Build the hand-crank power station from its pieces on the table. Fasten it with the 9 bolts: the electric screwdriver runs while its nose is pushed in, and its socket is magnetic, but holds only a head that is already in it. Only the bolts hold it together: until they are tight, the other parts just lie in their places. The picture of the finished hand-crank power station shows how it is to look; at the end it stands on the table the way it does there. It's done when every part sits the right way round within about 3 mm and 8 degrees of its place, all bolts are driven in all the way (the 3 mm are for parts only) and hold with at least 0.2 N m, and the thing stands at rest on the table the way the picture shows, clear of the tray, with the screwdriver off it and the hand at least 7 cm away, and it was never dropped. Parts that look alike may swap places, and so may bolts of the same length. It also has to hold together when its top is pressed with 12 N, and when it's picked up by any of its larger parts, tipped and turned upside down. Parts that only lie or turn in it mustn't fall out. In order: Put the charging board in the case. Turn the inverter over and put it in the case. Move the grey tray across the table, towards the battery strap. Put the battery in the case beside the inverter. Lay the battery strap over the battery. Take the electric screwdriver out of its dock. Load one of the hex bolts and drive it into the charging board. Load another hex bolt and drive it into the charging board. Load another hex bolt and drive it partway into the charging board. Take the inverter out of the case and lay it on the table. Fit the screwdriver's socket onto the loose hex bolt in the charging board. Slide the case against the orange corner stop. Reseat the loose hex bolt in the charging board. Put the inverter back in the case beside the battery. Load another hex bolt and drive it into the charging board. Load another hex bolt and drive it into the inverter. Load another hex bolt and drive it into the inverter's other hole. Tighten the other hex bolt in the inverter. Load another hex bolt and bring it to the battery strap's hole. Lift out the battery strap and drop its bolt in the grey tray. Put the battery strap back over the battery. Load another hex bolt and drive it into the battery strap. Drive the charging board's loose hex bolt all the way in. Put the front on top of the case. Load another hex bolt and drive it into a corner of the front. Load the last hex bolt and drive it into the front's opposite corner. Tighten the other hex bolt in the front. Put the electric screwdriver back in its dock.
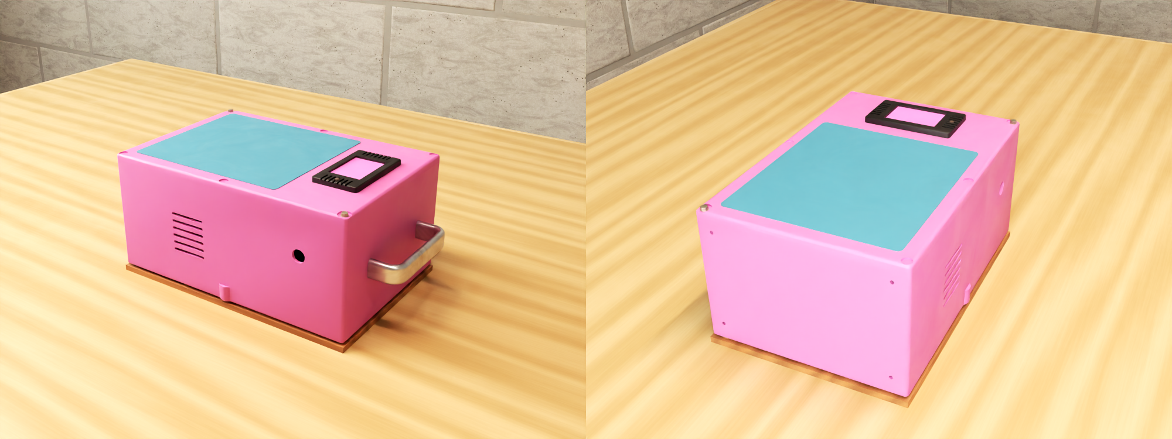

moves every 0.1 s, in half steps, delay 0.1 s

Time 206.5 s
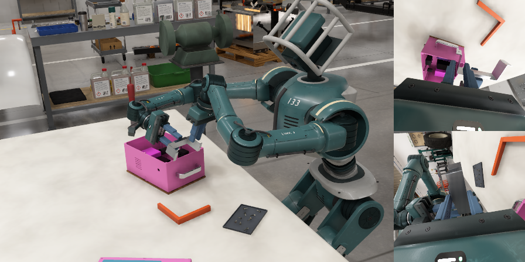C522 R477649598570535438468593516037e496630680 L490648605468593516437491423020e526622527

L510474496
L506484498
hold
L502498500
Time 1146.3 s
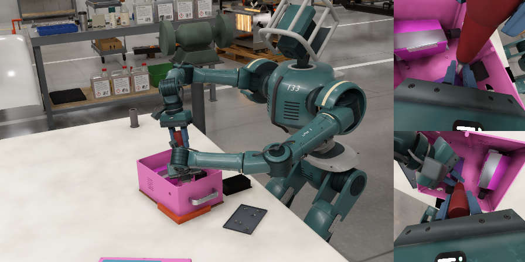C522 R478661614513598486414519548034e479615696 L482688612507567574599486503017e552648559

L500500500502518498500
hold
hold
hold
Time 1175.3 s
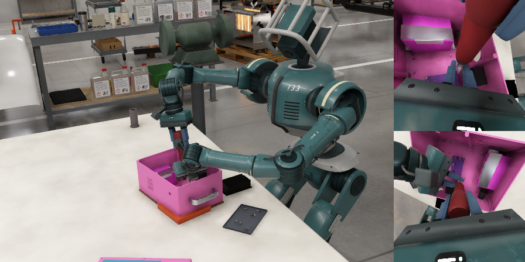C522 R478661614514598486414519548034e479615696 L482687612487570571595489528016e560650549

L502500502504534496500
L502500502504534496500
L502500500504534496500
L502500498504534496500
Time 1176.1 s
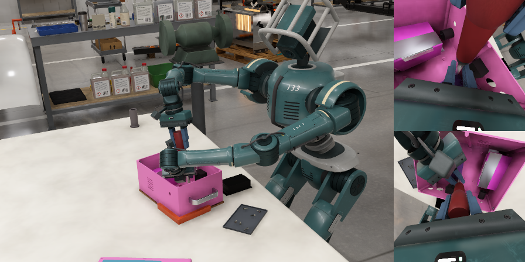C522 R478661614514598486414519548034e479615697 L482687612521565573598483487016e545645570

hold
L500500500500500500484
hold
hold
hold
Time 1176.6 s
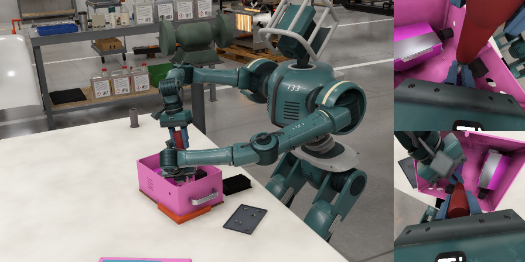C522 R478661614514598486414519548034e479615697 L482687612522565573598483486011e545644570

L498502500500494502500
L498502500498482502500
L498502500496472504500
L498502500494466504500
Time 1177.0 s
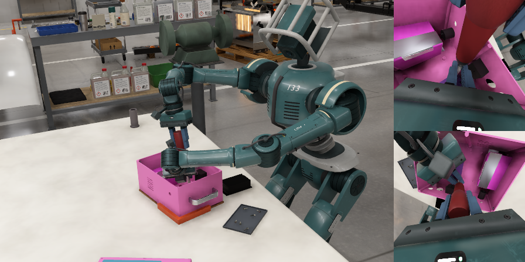C522 R478661614514598486414519548034e479615697 L482687612517566573598484491011e547646566

R500500500 L498502498494466504500
L498502498496466504500
L498502498496466504500
L498502498496466504500e536500455
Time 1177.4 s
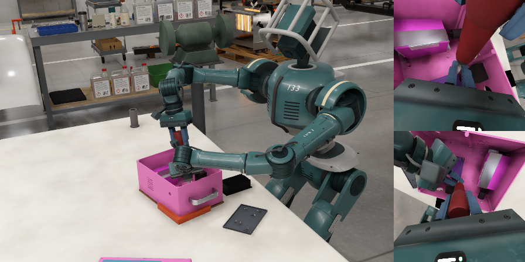C522 R478661614514598486414519548034e479615697 L482687612497569572598487516011e556649554

L500500498496470504500
L500500498498484502500
L500500498500494500515
L502500498500500500506
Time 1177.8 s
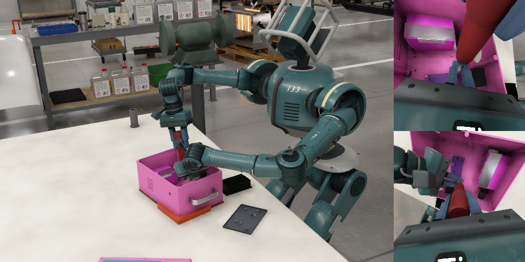C522 R478661614514598486414519548034e479616697 L481687612481570568593490536010e562649547

hold
L500500500
L500500500500504500500
L500500502502516498500
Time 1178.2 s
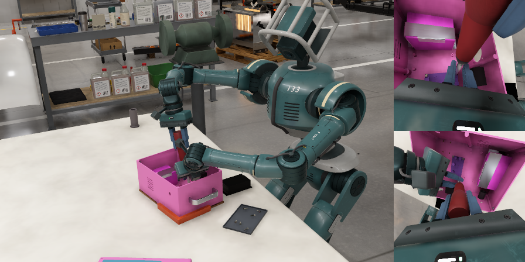C522 R478661614514598486414519548034e479616697 L482687612481570568593490536016e562649547

L502500502504528496500
L502500502504534496500
L502500500504534496500
L500500500506534496500
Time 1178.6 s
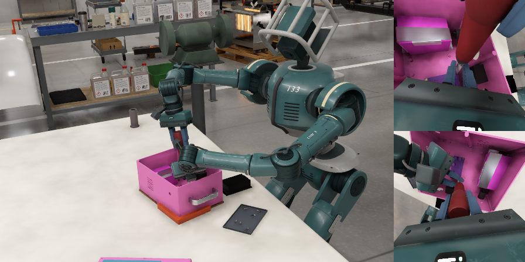C522 R478661614514598486414519548034e479616697 L482688612494569572597488519016e557649552

L500500502506534494500
L502500502504534494500
L502500502504530496500
L502500500502516498500
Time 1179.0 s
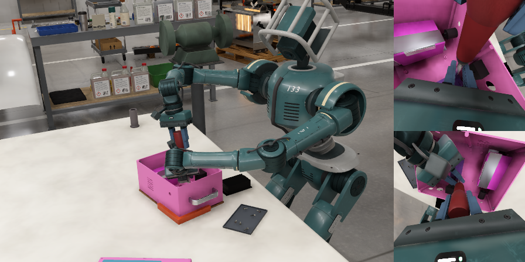C522 R478661614514598486414519548034e479616696 L482687612515566574599484494016e548646564

hold
hold
hold
hold
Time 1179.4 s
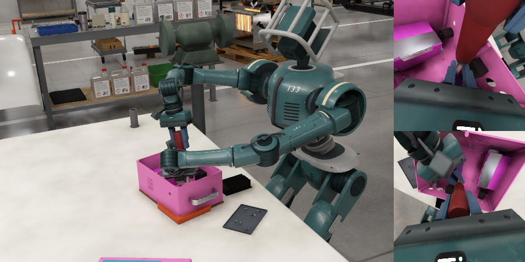C522 R478661614514598486414519548034e479616696 L482687612521565573598483487016e545645569

L500500500500500500484
hold
hold
hold
L500500500498496502500
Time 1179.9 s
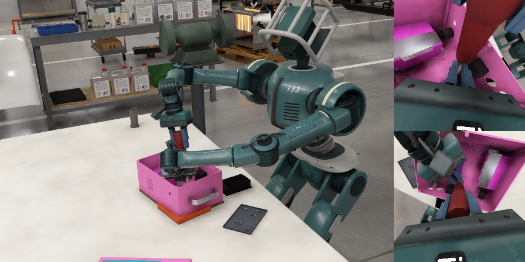C522 R478661614514598486414519548034e479616697 L482687612521565573598483487011e545645569

L500500500496484502500
L498500500496472504500
L498500500496468504500
L498500500496466504500
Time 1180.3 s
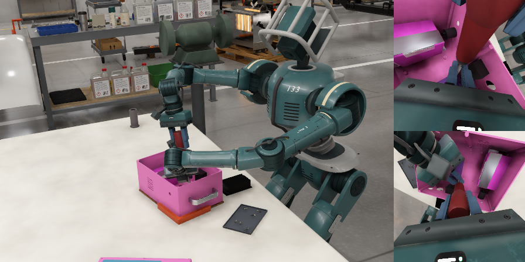C522 R478661614514598486414519548034e479616696 L482688612512567573599485498010e550647562

L498500500496466504500
L498500498496466504500
L498500498496466504500
L498500498496472504500
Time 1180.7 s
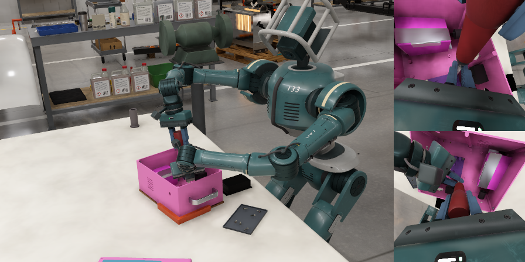C522 R478661614514598486414519548034e479616696 L482688612492570571597488523011e558649551

L500500498498484502500
L500500498500494502514
L500500498500500500506
hold
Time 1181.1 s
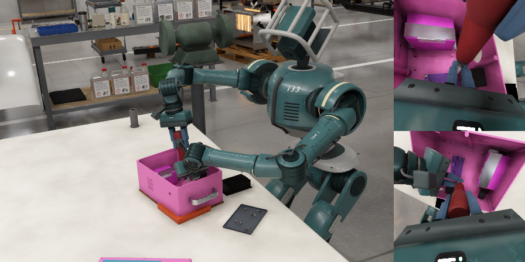C522 R478661614514598486414519548034e479616696 L481688612481571568593491536013e562649547

hold
L500500502502504500500
L500500502502516498500
L502500502504528496500
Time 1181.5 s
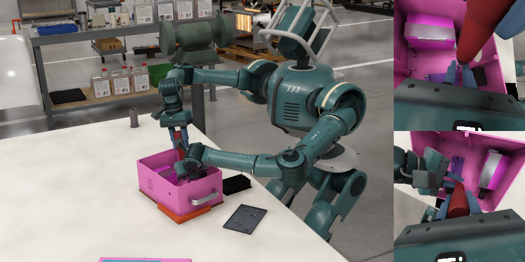C522 R478661614514598486414519548034e479616697 L481687612482570569593490535016e561649547

L502498502506534496500
L502498500504534496500
L502498502504534496500
L502500502504534496500
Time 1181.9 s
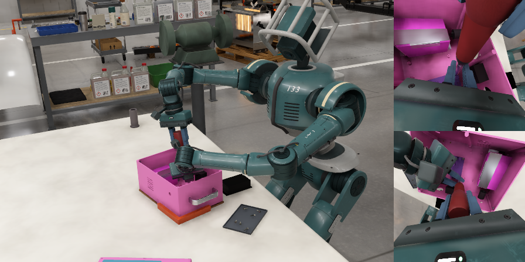C522 R478661614514598486414519548034e479616697 L482687612500568573598487513016e555648555

L500502500504534496500
L500500500504530496500
hold
L502500500500504498500
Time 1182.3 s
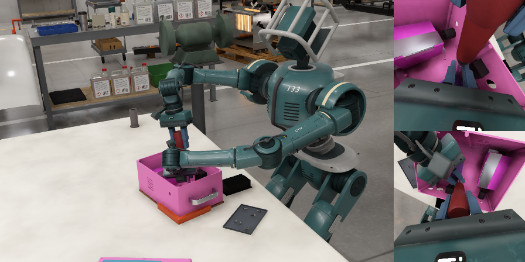C522 R478661614514598486414519548034e479616696 L482687612519565573598484488016e546645568

hold
L500500500500500500500
L498500500500500500484
hold
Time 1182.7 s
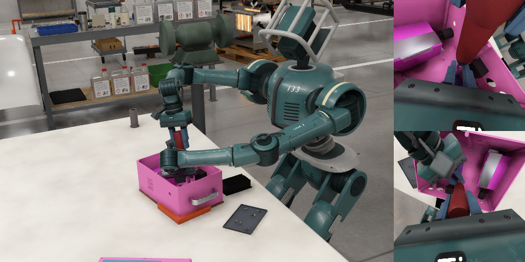C522 R478661614514598486414519548034e479616696 L482687612521565573598483486016e545645570

L500500500
hold
hold
L498500500498490502500
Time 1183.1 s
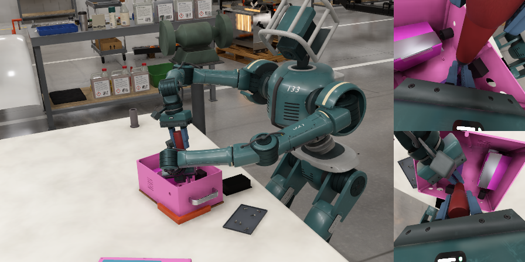C522 R478661614514598486414519548034e479616697 L482687612522565573598483486010e545645570

L498500500496476504500
L496500500496468504500
L496500500496466504500
L496502500496464504500
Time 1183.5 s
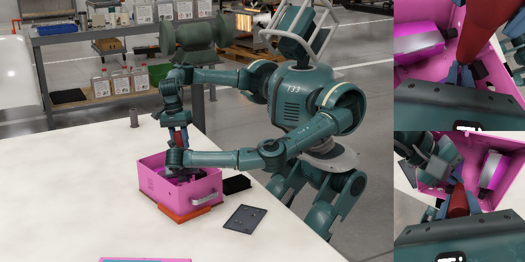C522 R478661614514598486414519548034e479616696 L482687612510567573599485500011e550647561

L498502498496464506500
L498502498496466506500
L498502498496466504500
L498502500496476502500
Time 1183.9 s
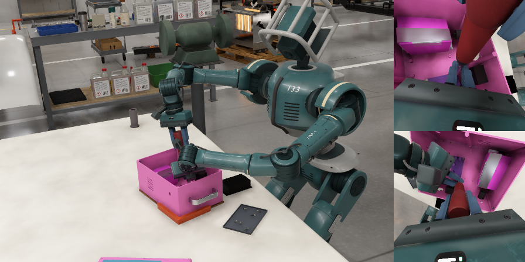C522 R478661614513598486414519548034e479616696 L482687612489570571596489525011e559649550

L500502500498490500515
L500502500500498500506
hold
hold
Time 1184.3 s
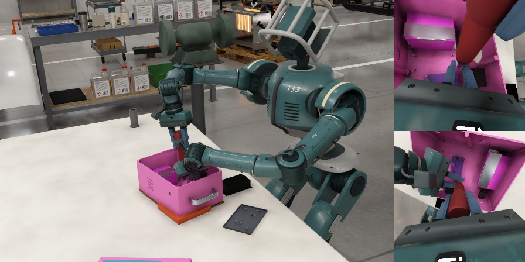C522 R478661614514598486414519548034e479616697 L481688612481571568593490536016e562649547

hold
hold
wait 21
L500500500500504500500
L500500500502516498500
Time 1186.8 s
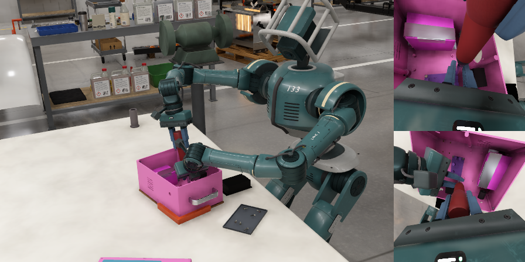C522 R478661614514598486414519548034e479616697 L481688612481570568593490536016e562649547

L502500500504528496500
L502500500504534496500
L502498500504534496500
L502498502506534496500
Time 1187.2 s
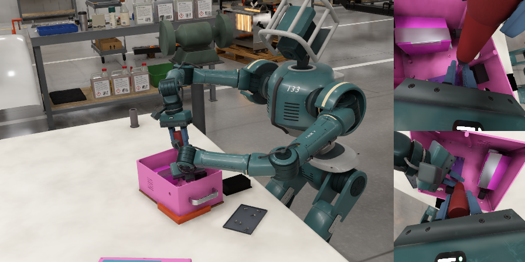C522 R478661614514598486414519548034e479616697 L482688612497569572598487516016e557649552

L502500502506534494500
L500500500504534494500
L500498500504530496500
L502500500
